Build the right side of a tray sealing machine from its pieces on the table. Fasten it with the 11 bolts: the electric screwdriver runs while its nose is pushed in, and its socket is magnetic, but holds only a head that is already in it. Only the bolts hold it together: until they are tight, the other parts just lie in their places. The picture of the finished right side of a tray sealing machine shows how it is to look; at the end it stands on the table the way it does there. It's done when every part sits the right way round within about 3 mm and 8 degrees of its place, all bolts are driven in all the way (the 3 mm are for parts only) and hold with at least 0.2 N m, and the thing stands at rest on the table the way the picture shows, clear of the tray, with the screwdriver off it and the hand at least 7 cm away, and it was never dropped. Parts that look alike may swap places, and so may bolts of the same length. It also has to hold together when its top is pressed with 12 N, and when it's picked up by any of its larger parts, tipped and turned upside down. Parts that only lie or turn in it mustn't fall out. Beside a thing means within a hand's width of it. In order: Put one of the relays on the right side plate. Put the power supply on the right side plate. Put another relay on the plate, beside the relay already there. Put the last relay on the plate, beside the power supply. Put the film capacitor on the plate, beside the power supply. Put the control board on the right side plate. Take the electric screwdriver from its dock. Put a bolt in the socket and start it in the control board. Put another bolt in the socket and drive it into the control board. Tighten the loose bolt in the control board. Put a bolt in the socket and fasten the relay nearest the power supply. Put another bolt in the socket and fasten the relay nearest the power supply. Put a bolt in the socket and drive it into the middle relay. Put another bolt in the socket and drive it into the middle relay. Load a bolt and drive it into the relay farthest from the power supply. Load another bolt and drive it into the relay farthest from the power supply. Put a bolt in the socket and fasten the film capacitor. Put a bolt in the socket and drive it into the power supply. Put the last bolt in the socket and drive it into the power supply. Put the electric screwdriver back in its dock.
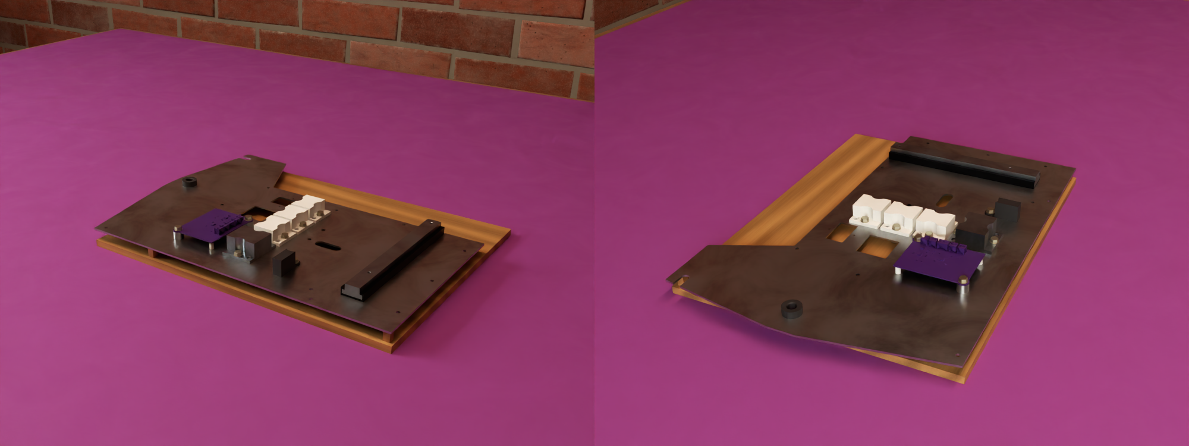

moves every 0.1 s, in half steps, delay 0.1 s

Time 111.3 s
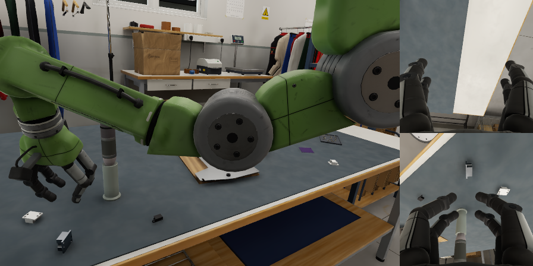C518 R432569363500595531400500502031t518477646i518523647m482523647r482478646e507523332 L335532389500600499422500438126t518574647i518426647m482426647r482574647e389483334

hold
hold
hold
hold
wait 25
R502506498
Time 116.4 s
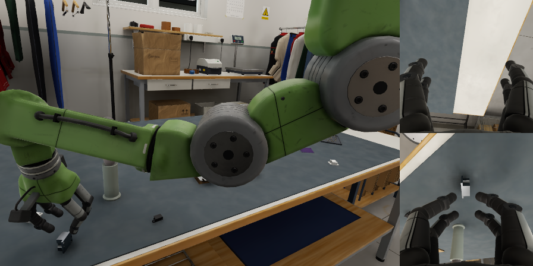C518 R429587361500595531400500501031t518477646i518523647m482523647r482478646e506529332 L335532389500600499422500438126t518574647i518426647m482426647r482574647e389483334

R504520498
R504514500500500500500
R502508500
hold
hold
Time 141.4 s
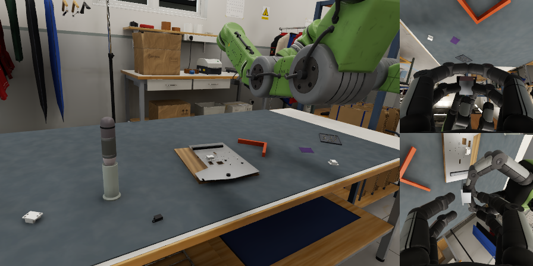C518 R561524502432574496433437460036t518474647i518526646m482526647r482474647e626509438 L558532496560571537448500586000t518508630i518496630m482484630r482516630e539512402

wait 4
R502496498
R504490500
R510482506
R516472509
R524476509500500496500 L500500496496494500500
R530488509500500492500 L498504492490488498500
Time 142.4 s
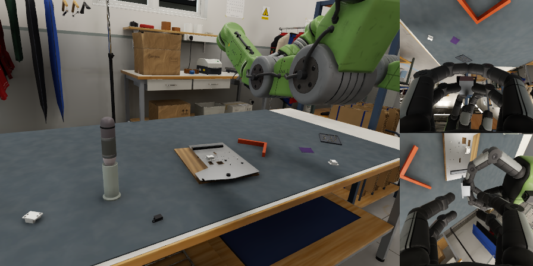C518 R564520504433574496433437460036t518474647i518526646m482526647r482474647e626506439 L558532496560571537448500585000t518508630i518496630m482484630r482516630e539512402

R536514506501500484500 L495508486480476493500
R538540504501502474500 L491514482467462489500
R540562502501502468500 L489522478455448486500
R542576500502500464500 L491524476447438484500
R544584498502502462500 L491526476447432482500
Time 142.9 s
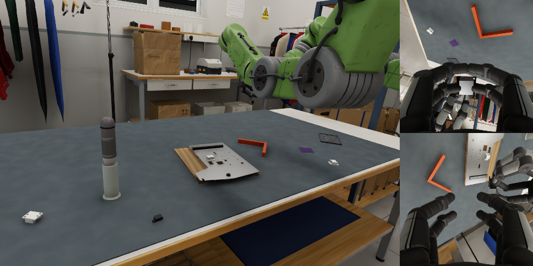C518 R574530507449586497421453461036t518474647i518526646m482526647r482474647e627505440 L555537492554576535424528558000t518508630i518496630m482484630r482516630e540512399

R544584494502502460500 L491526478447430484500
R546584494502502460500 L491526480449428484500
R548584496502502462500 L491524482451428486500
R542580496502500464500 L491524484451426486500
R536570496503500468500e488538497 L489524488453424486500e504494500
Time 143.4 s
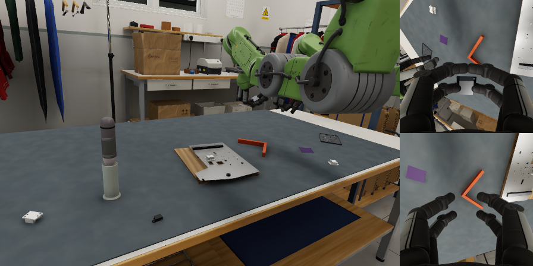C518 R589556507486599499409487461036t518474647i518526646m482526647r482474647e624514437 L552545487543585529419551472000t518508630i518496630m482484630r482516630e543509394

R526552497503502476500 L488526491457422488500
R516534497501502484500 L486526493460420490500
R508514498502500492500 L486524495462420490500
L486528493464420492500
R500498498 L484526495466418494500
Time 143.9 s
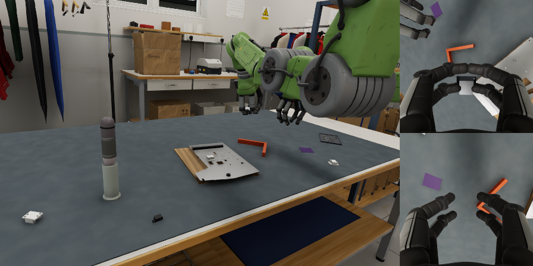C518 R593565507499600500408499461036t518474647i518526646m482526647r482474647e623519437 L549553485534591525464537414000t518508630i518496630m482484630r482516630e544508394

R500498498 L480528495468416493500
L478530497472416493500
L476532497474414495500
L474530495474414497500
L474530495476414497500e499504512
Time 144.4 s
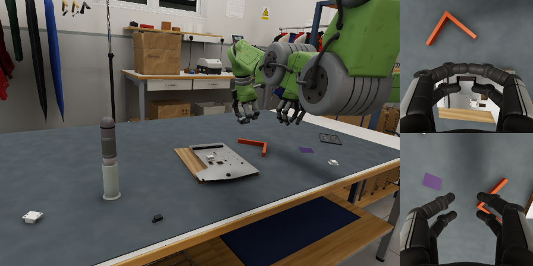C518 R593565507499600501408499461036t518474647i518526646m482526647r482474647e623519437 L543561484521596520541510409000t518508630i518496630m482484630r482516630e545505396

L472532493480414499500
L470534491482412501500e498512508
L467532489484412501500e498516508
Re498494502 L467534487486410501500
L467534487488412503500e496506506
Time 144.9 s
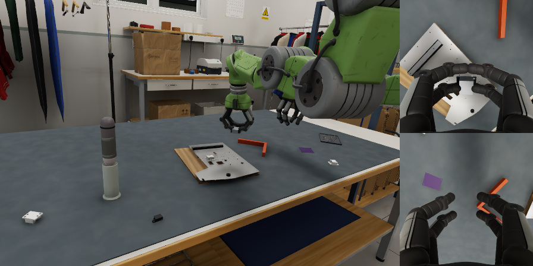C518 R593565507499600501408499461036t518474647i518526646m482526647r482474647e623519437 L533572482507599513597496477000t518508630i518496630m482484630r482516630e544506398

L469534485490416504500e498520506
L473540485494428504500
L479542487496446504500
L487544489498466502500
L494542494500484502500
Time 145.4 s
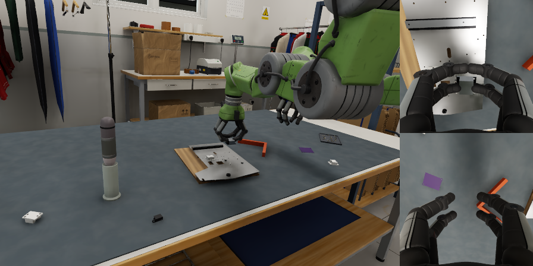C518 R593565507499600501408499461036t518474647i518526646m482526647r482474647e623520437 L527582480498600509594499533000t518508630i518496630m482484630r482516630e544510399

L498532496
L500520498
L500510498
hold
hold
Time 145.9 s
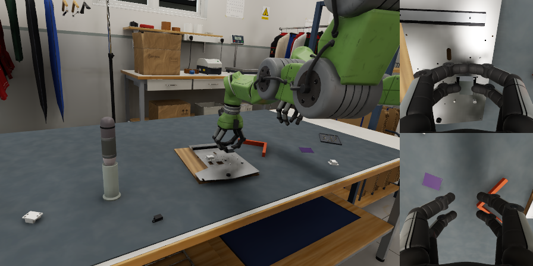C518 R593565507499600501408499461036t518474647i518526646m482526647r482474647e623520437 L526589480497600509593500537000t518508630i518496630m482484630r482516630e543513399

hold
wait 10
L504500500498500500500
L514504501496500498500
L518506503494502498500e503500520
L512504501
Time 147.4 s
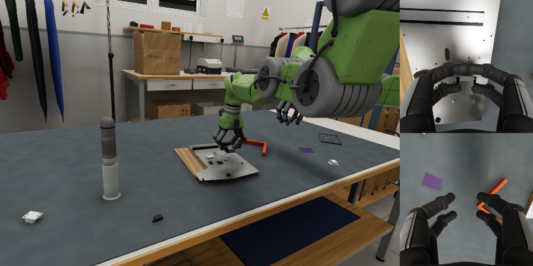C518 R593565507499600501408499461036t518474647i518526646m482526647r482474647e623520437 L528590480497600508593500537000t518508630i518496630m482484630r482516630e544512401

hold
hold
hold
hold
hold
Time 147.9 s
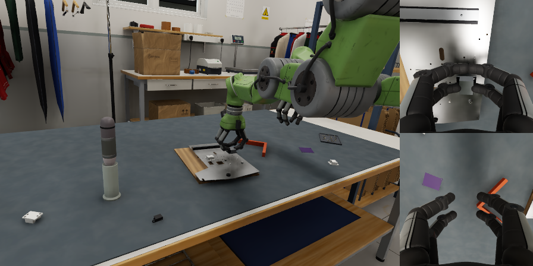C518 R593565507499600501408499461036t518474647i518526646m482526647r482474647e623520437 L529590481498600506593500536000t518508630i518496630m482484630r482516630e544513402

hold
hold
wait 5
L500502498
L498506498e498510504
L498512498
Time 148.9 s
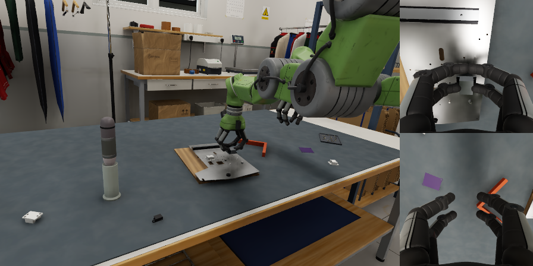C518 R593565507499600501408499461036t518474647i518526646m482526647r482474647e623520437 L529591481498600506593500536000t518508630i518496630m482484630r482516630e544514402

L498516496500498500500e498516504
Re498492502 L500514498
L500514496500500500500e498516504
L500508498
Le500516502
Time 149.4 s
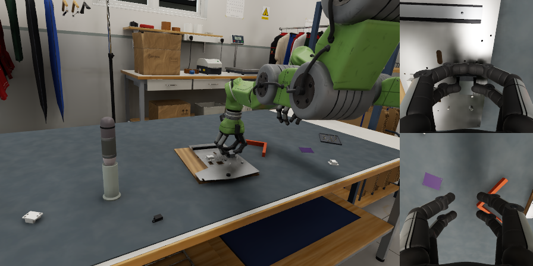C518 R593565507499600501408499461036t518474647i518526646m482526647r482474647e623520437 L529595480498600505593500537000t518508630i518496630m482484630r482516630e544517403

hold
L502500498
hold
Lr500493497
hold
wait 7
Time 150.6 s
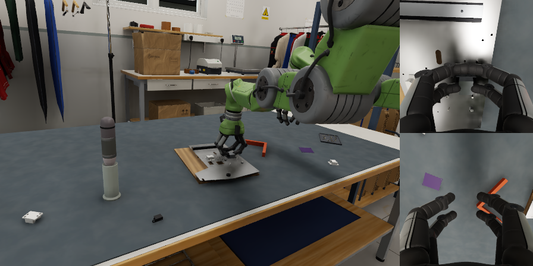C518 R593565507499600501408499461036t518474647i518526646m482526647r482474647e623521437 L529596481498600505593500536000t518507629i518498629m482484630r482515630e544519402

hold
Lt500497498i500505497r500494497
Lt500503500i500497500m500502499r500499499
Lt500513502i500484501m500495500r500506500
Lt500518503i500478502m500491501r500510501
Lt500514502i500481501m500490501
Lm500494501
Lt500502499m500498500
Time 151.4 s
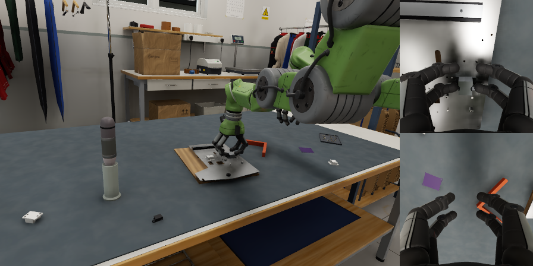C518 R593565507499600501408499461036t518474647i518526646m482526647r482474647e623521437 L529596481498600505593500537028t518523632i518479631m482477631r482523630e544519402

hold
Lt500500499
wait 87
Rt500497501i500503501m500503501r500497501
Rt500485504i500516504m500516504r500485504
Rt500468503i500533503m500532503r500468503
Rt500462499i500540499m500540499r500460499
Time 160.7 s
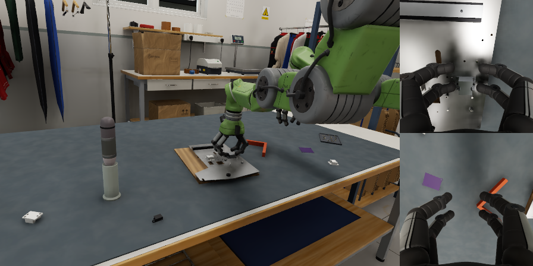C518 R593565507499600501408499461057t518463650i518536650m482536650r482464650e623521437 L529596481498600506593500537035t518525631i518475630m482475631r482525630e544519402

Rt500469496i500532496m500532496r500468496
hold
hold
hold
hold
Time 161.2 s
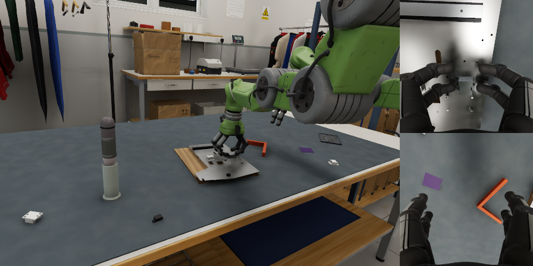C518 R593565507499600501408499461126t518426647i518573647m482573647r482427647e623521437 L529596481498600506593500537035t518525631i518475630m482475631r482525630e544519402

hold
Rt500503500i500498500m500499500r500502500
R508500498500502500500t500508500i500493500m500493500r500507500 L500494498
R520502499t500512500i500488500m500489500r500512500 L498488496e498502502
R542504500502506500500t500510500i500489500m500490500r500511500 L498478496e500506498
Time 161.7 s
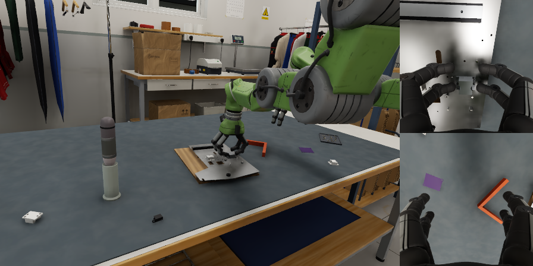C518 R595565507499600500407499462121t518432647i518568647m482569647r482432647e623521437 L529595481498600505593500537035t518525631i518475630m482475631r482525630e544519402

R564506503502510500500t500508499i500489499m500490499r500511499 L500466496
R582510504502512500500t500506500i500489500m500490500r500511500 L500460496
R594510508504514498500t500505500i500489500m500490500r500511500 L500460496
R602512507504516498500t500506500i500488499m500489500r500512499 L500470496
R606514507504516500500t500507500i500488495m500490499r500512495 L500480498
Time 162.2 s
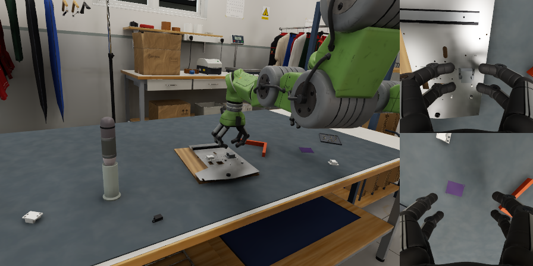C518 R615568509499600503404500472090t518445647i518550647m482552647r482450647e631524435 L529586480498600506593500537035t518525631i518475630m482475631r482525630e544517401

R606514507502516500500t500508500i500488489m500489494r500512489 L500490498
R604512507502516498500t500508499i500487486m500488488r500512486
R604512505504516498500t500509495i500489489m500488485r500511489
R602512505504516500500t500509492i500490495m500490490r500510495
R602510505504514500500t500509489i500492498m500490495r500508498
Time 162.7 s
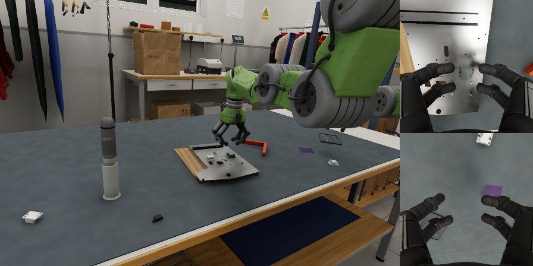C518 R645572512499600505401500487055t518458644i518529631m482532633r482471631e641528434 L529585480498600506593500537035t518525631i518475630m482475631r482525630e544516401

R602512505504514498500t500511489m500492499
R602512505504516498500t500510492
R602510507504516500500t500508496
R594508508504514500500t500498502i500499500r500501500
R582508506504512498500t500501499i500495498m500494498r500506498 L500498498
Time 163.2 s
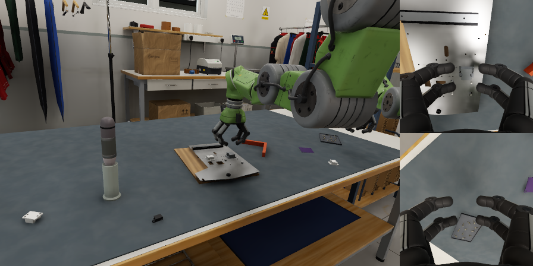C518 R673575515499600508400499501034t518473631i518523630m482523631r482477630e651529437 L529584480498600506593500537035t518525631i518475630m482475631r482525630e544516401

R560506503504508498500t500504497i500490496m500490496r500510496
R536502500502506498500t500508495i500488495m500488494r500512495
R516500499t500504501i500504502m500505502r500495502
Rt500501502
hold
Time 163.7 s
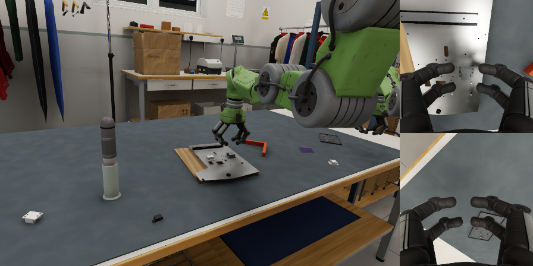C518 R685577516501600509400500507023t518478630i518517629m482517629r482483629e657528439 L529584480498600506593500537035t518525631i518475630m482475631r482525630e544516401

R498496498
Rm500501500
hold
R500498498 B500507500
B500519500
B500533500
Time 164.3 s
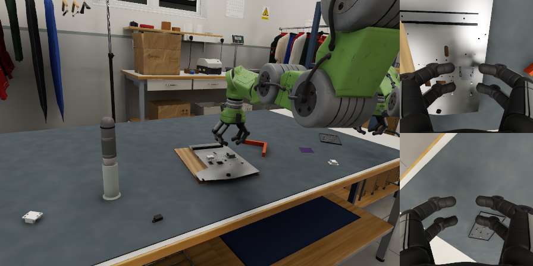C518 R685577516501600509400500507029t518477631i518522630m482523631r482477631e656528439 L528584480497600505593500537035t518525631i518475630m482475631r482525630e543516401

B499544500
B499553500
B499560500
B500562500
B500561500
